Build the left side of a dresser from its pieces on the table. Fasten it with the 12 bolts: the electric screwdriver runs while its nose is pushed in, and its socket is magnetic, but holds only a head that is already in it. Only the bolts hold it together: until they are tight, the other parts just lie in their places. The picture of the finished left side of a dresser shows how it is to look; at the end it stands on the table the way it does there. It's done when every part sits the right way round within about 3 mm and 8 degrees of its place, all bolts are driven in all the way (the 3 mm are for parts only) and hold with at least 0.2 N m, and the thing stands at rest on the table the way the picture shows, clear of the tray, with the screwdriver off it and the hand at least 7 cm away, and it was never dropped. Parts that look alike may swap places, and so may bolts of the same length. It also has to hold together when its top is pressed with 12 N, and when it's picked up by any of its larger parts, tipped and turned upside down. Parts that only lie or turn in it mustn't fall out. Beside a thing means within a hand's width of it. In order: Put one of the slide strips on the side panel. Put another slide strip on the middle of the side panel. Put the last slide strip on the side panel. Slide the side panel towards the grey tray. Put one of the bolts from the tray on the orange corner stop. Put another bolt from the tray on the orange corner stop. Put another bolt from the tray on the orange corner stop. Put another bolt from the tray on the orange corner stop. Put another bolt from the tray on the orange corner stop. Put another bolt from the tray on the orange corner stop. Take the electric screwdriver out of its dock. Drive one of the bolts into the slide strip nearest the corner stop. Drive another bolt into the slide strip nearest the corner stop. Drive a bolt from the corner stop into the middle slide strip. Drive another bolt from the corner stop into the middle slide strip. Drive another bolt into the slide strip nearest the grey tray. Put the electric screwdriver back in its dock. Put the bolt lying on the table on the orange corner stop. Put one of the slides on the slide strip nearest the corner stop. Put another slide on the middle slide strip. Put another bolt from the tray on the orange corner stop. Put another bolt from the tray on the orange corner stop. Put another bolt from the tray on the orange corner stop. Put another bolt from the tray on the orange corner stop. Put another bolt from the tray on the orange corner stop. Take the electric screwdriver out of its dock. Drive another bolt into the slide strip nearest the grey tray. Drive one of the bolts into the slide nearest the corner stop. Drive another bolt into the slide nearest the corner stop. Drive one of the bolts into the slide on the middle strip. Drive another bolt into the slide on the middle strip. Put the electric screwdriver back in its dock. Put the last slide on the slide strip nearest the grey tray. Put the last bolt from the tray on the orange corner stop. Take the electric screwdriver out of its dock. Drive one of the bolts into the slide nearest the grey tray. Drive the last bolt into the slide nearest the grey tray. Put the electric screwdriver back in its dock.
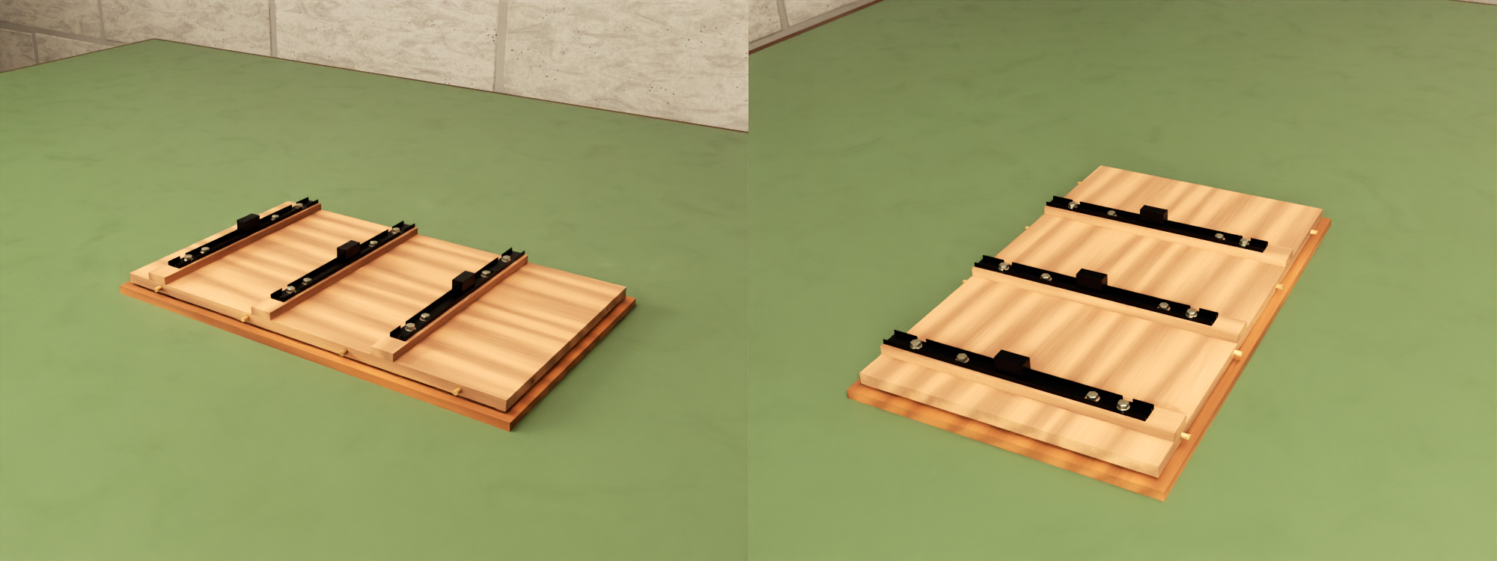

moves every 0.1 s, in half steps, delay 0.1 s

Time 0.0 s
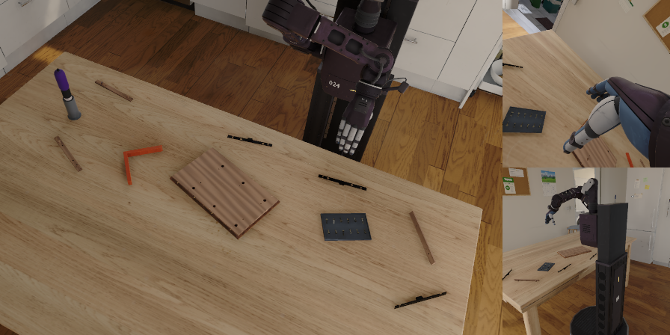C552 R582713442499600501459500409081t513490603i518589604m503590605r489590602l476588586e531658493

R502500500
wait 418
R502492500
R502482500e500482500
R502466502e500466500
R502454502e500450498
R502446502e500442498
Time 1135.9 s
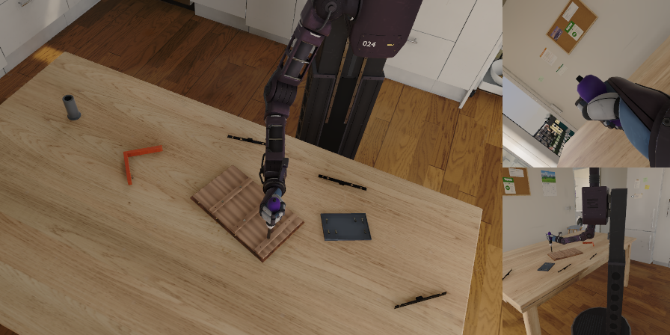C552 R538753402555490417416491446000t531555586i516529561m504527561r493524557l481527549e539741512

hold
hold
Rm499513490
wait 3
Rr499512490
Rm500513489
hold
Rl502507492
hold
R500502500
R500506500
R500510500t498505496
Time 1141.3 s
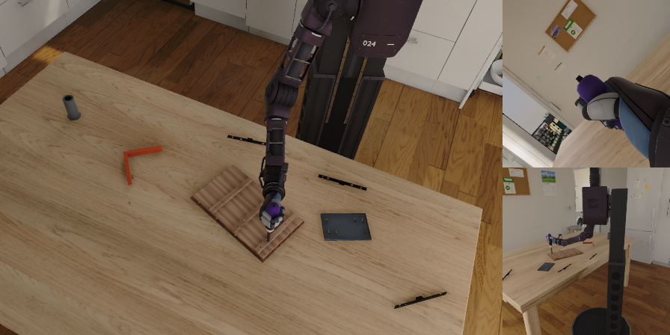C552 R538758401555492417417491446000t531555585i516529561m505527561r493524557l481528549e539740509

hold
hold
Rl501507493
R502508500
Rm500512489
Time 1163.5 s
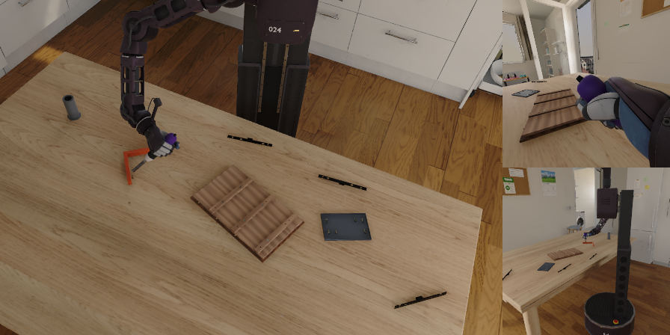C552 R459777479579559485507467406000t531555585i516529561m505527561r493524557l481528549e429707542

hold
hold
hold
hold
hold
Rt498505498
hold
Rl501507493
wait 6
Rl501507492
hold
hold
hold
R500500500
R498504498
R498506498
R496508496
R496506496
R496506494t497505496
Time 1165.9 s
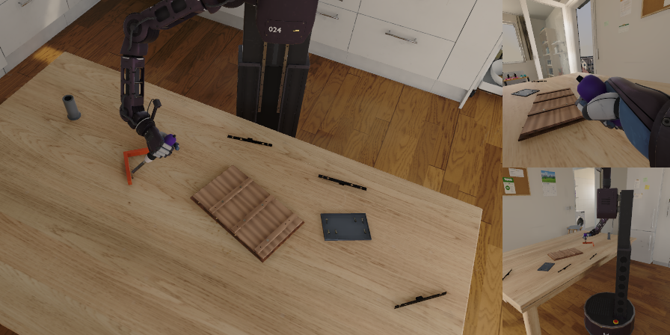C552 R458779478579559485507467406000t531555586i516529560m505527561r493524557l481528549e430709541

R498506494
R501504490
R505502490
R505498488
R505498490
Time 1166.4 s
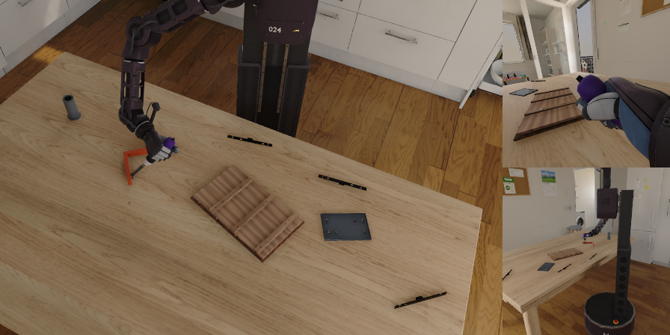C552 R457780477579559485507467406000t530555585i516529560m505527561r493524557l481528549e432711540

R505498488t498505498m499513490
R505498490
Rt498504498
Rl502507492
hold
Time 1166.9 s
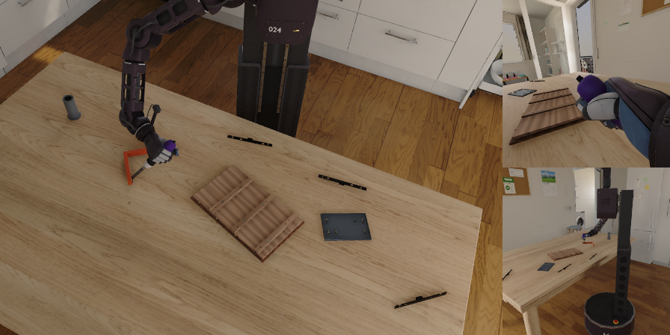C552 R458780474579559485507467406000t530555586i516529561m504527561r493524557l481528549e432711539

R502498500
hold
hold
hold
hold
Rm500512489
hold
Ri502509484
hold
Rm500513489
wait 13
Rm501513489
hold
hold
hold
hold
Rm499513490
hold
Ri501509483
R500498506
R499498510
R499498512
R499498512
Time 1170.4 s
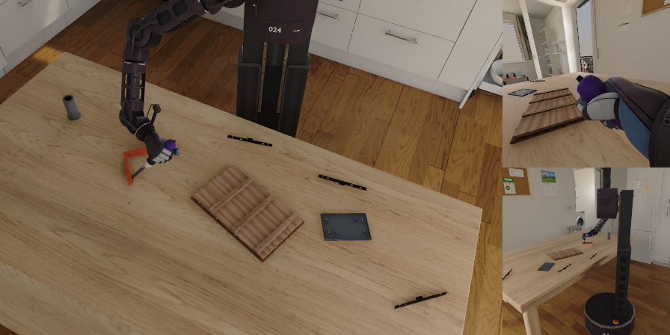C552 R458780475579559485507467406000t531555585i516529560m505527561r493524557l481528549e432711539

R499500510
R497504508
R500508504
R500510502m500513489
hold
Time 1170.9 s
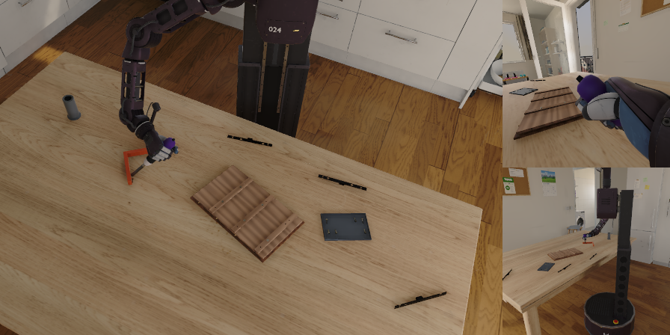C552 R457781477579559485507467406000t531555585i516529560m505527561r493524557l481528549e432711540

hold
hold
Rt499505497
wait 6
Rt498505498
hold
hold
hold
Rt497505497r498512490
hold
hold
hold
hold
R502500498t498505496
R502502494l501509492
R503502488r499511489
